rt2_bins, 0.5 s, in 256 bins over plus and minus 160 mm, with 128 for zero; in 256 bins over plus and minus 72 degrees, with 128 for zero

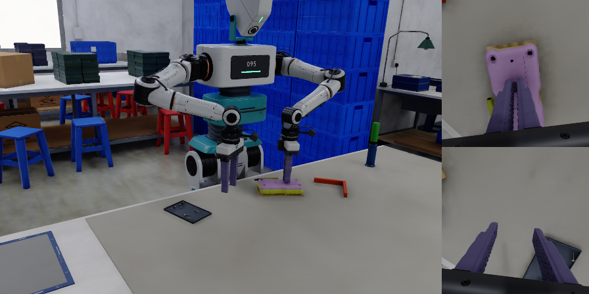R 399 -272 850, -1 0 -100, 50 -87 0, 58. L 399 12 819, 0 1 -100, 87 -50 0, 7. Base. Camera 1428 -1003 1401, -79 53 -31, 55 83 3

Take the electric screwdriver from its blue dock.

0 128 128 128 128 128 128 140 128 128 131 128 128 128 214 128 128 128
